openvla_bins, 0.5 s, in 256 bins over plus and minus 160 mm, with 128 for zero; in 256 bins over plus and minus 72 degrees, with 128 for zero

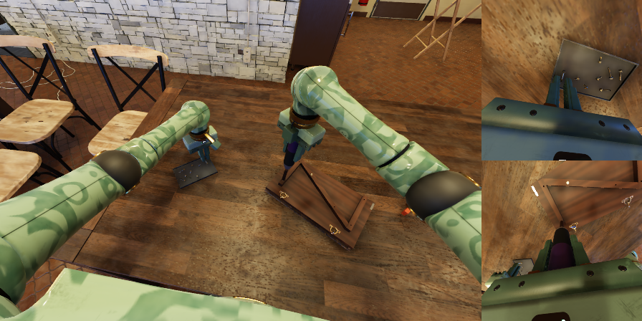R 147 -23 573, 0 61 79, 58 65 -49, 33. L -138 -14 770, 0 61 79, -84 43 -33, 9. Base. Camera 1396, 0 -61 -79

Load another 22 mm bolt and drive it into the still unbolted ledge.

128 129 130 128 128 128 54 128 128 128 128 128 128 22 128 128 128
